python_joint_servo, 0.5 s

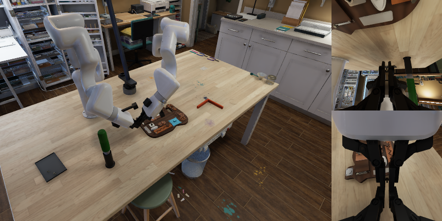R joints -12 -5 8 152 71 47 -135, 430 -234 106, 21 68 -71, 96 -30 0, 8. L joints 34 32 14 100 55 40 75, 441 -201 130, -21 -67 -71, 95 -30 0, 6. Camera 1099 -630 826, -57 53 -63, 66 75 2
right.servo_j([-0.206, -0.084, 0.134, 2.656, 1.243, 0.827, -2.349])
right.gripper.move(0.008)
left.servo_j([0.587, 0.567, 0.245, 1.747, 0.964, 0.691, 1.311])
left.gripper.move(0.006)

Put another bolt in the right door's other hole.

right.servo_j([-0.270, -0.176, 0.069, 2.699, 1.115, 0.892, -2.317])
right.gripper.move(0.009)
left.servo_j([0.597, 0.525, 0.228, 1.792, 0.941, 0.684, 1.350])
left.gripper.move(0.000)
